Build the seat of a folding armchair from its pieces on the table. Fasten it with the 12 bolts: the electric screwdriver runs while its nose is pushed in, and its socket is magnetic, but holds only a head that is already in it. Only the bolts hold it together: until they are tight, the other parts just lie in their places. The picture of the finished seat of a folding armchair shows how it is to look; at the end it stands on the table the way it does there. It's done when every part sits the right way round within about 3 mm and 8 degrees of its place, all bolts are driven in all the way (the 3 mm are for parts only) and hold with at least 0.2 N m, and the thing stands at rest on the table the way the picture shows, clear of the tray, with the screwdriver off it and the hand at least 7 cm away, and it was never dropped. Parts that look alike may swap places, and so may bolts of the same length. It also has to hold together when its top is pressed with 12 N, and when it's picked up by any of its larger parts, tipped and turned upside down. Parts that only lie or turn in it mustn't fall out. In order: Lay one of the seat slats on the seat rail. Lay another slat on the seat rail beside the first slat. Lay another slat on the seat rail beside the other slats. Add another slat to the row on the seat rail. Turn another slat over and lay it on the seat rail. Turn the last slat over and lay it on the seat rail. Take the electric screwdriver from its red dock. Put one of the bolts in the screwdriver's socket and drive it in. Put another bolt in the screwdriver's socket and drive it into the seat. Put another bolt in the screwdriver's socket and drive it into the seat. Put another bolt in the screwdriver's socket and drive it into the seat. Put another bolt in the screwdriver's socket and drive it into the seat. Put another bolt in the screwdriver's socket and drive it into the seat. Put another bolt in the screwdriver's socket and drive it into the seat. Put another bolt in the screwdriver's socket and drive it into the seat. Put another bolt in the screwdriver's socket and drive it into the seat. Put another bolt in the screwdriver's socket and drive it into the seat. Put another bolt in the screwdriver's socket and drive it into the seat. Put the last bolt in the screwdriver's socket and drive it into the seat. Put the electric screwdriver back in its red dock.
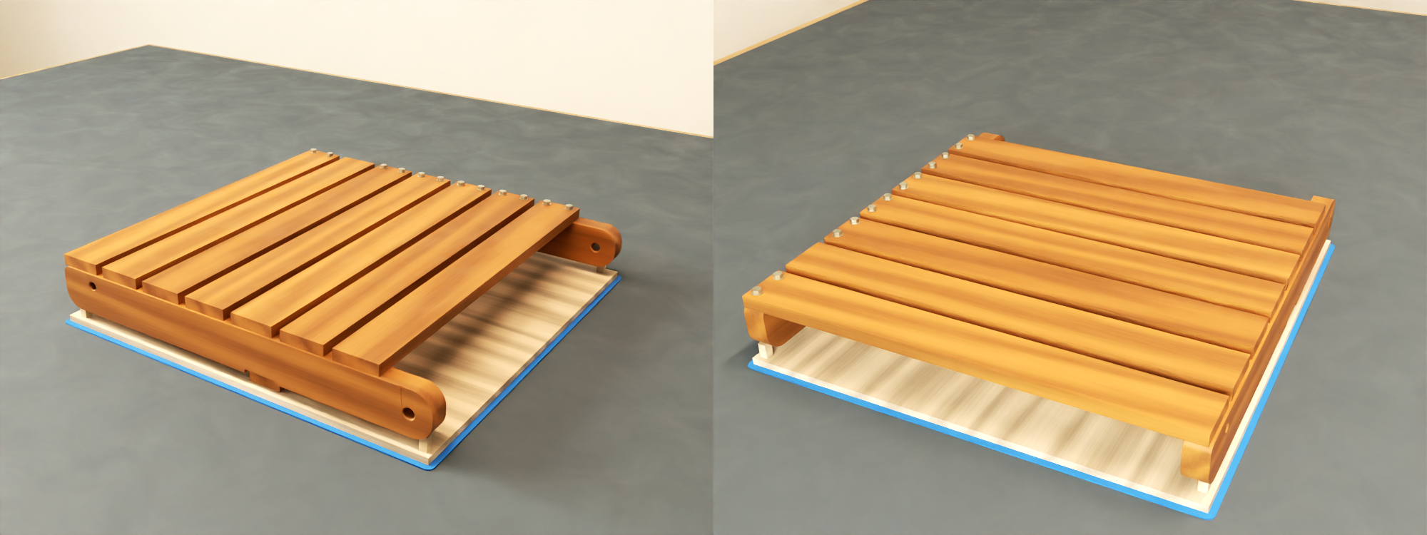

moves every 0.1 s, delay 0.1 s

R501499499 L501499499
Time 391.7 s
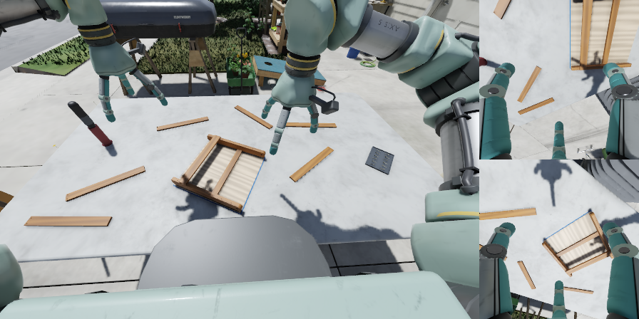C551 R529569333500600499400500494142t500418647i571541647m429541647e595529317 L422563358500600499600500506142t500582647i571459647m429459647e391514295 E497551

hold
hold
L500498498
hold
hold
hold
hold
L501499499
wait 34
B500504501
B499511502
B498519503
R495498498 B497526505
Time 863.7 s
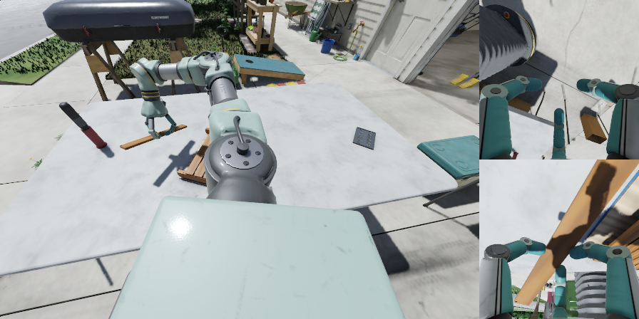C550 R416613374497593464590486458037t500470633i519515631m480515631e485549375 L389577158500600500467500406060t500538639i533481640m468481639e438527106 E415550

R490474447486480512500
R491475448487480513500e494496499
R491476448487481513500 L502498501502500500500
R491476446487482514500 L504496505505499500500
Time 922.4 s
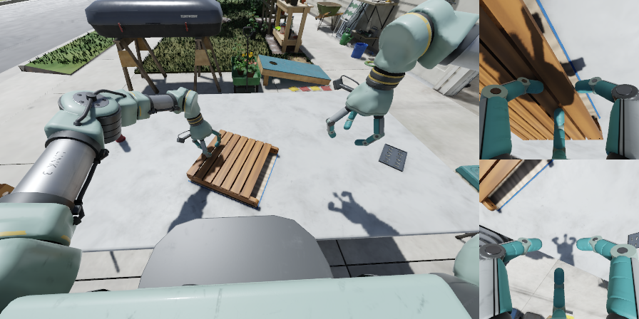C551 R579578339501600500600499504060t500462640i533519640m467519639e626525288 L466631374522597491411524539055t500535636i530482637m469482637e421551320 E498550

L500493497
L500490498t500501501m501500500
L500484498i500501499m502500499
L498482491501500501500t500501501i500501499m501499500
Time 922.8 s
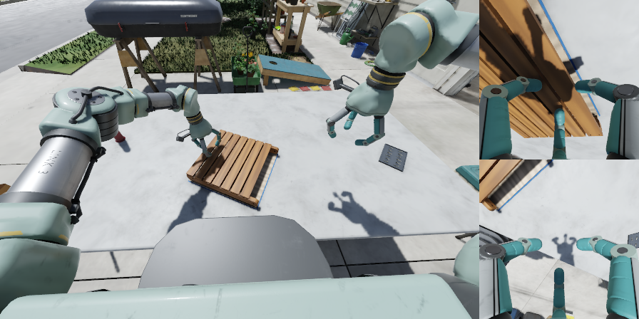C551 R579578339501600500600499504060t500462640i533519640m467519639e626525287 L466629373522597491411524539058t500536637i532480640m467482639e420549320 E498550

L495485477502500505500t500501502
L492491464504500508500t500503504i502499502m498499503
L489493455505500510500
L489494452504500510500i503499503m498499503
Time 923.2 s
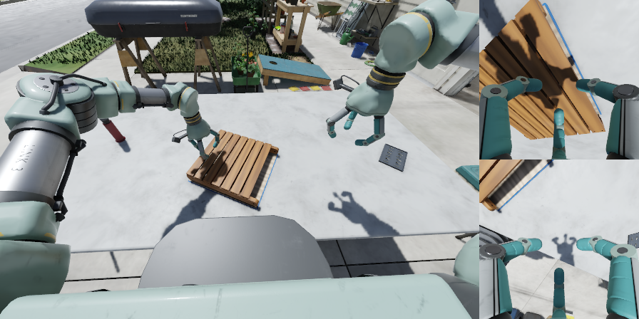C551 R579578339501600500600499504060t500462640i533519640m467519639e626525287 L464624364515599494410516540061t500538640i533481640m467481640e415541317 E498550

L489496452504500510500t500501501
L491498459503500509500t500501501i501499502m499499502
L492499470502499507500t500501501
L495499482501499504500t500501501
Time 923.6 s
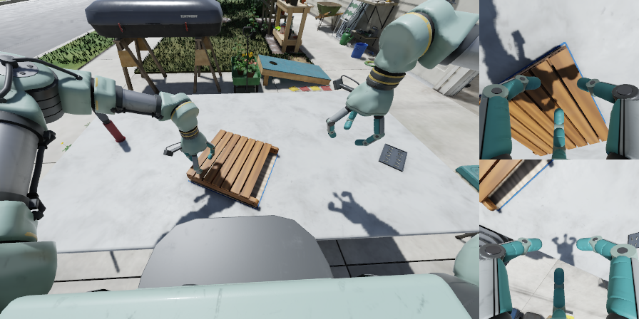C551 R579578339501600500600499504060t500462640i533519640m467519639e626525288 L461623348503600500408502540065t500540642i536480642m465479643e408532313 E498550

L497499491501500502500t500501501
hold
hold
hold
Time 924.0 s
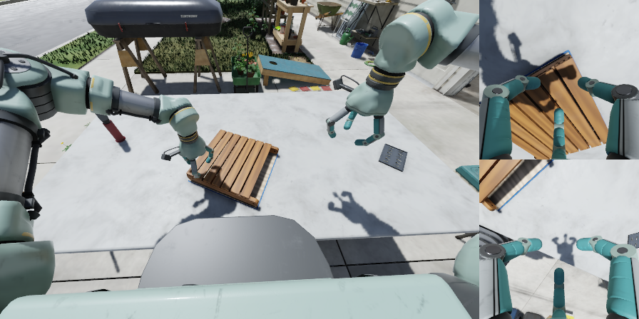C551 R579578339501600500600499504060t500462640i533519640m467519639e626525288 L460623345500600501408499540066t500541643i535479643m465479643e407530312 E498550

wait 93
L499492499
L498482498
L499475498
L499473497
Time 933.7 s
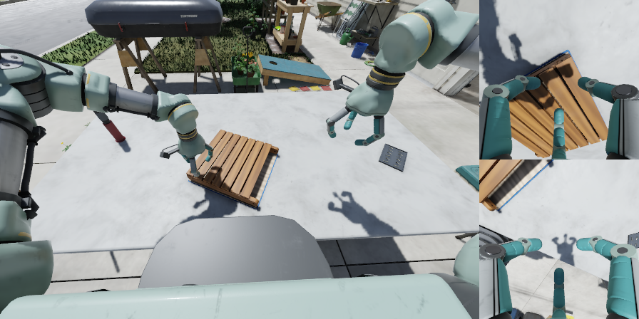C551 R579578339501600500600499504060t500462640i533519640m467519639e626525288 L460619345500600501408500540066t500541643i535479643m465479643e407528312 E498550

L500480497
L500489499
L500496499
hold
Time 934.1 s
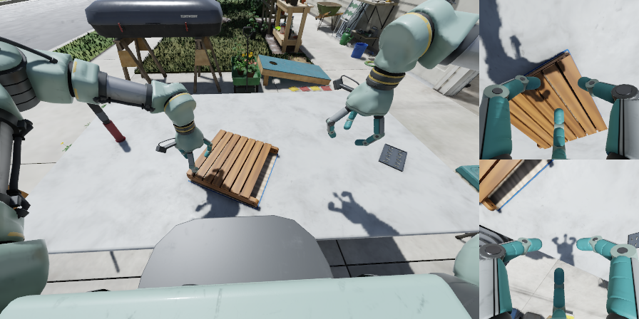C551 R579578339501600500600499504060t500462640i533519640m467519639e626525288 L460613345500600501408500540066t500541643i535479643m465479643e406524310 E498550

hold
hold
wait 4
B497505493
B492515481
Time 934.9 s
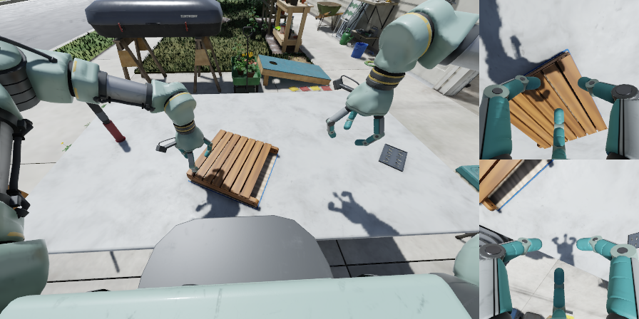C551 R579578339501600500600499504060t500462640i533519640m467519639e626525288 L460613345500600501408500540066t500541643i535479643m465479643e406523310 E498550

L498499497500500500500 B487527466
B482537453
B478546442
B476553434
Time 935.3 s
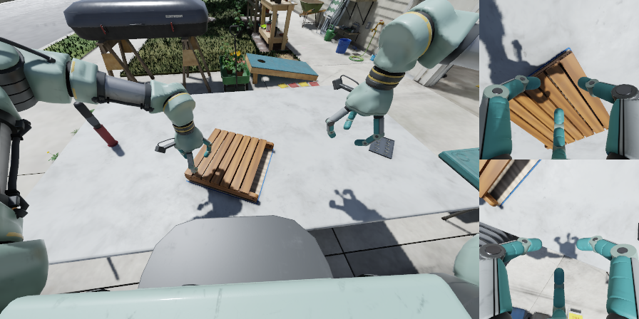C551 R578578339500600500600500504060t500462640i533519640m467519639e624524287 L459613344499600500408499540066t500541643i535479643m465479643e404523309 E497550

L499499500 B475557429
B474558427
B474557428
B475553432
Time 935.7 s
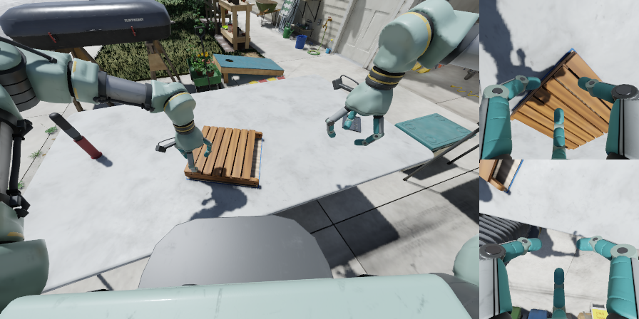C550 R578578340501600500600499504060t500462640i533519640m467519639e625525288 L459613345500600501408499540066t500541643i535479643m465479643e406524310 E498550

B478547439
B482540450
B486530463
B491518477
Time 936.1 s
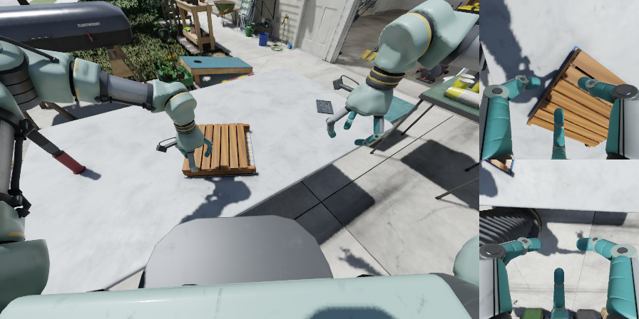C550 R579578340501600500600499504060t500462640i533519640m467519639e625525286 L460613345500600501408499540066t500541643i535479643m465479643e406524312 E498550

B496508489
B494506490
B487512479
B479522464
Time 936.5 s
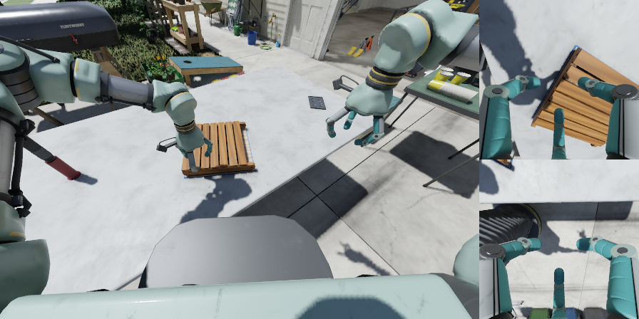C550 R579578340501600500600499504060t500462640i533519640m467519639e627525287 L460614345500600500408500540066t500541643i535479643m465479643e407524311 E498550

B472531451
B465538441
B461543433
B459545428
